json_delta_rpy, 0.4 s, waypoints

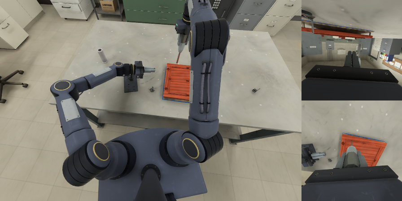R 613 -293 238, 0 0 -100, -2 -100 0, 34. L 560 -110 95, -2 -98 -18, 100 -2 0, 2. Base. Camera 37 -10 687, 45 -7 -89, -16 -99 0

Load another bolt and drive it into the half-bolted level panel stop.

{"right": {"position": {"x": -5.2, "y": 31.2, "z": 50.0}, "rotation": {"roll": 0.4, "pitch": 0.1, "yaw": 0.0}, "grip": 0.01}, "left": {"grip": 0.00}, "base": {"forward": -0.2, "left": -0.3, "turn_left": 0.0}}
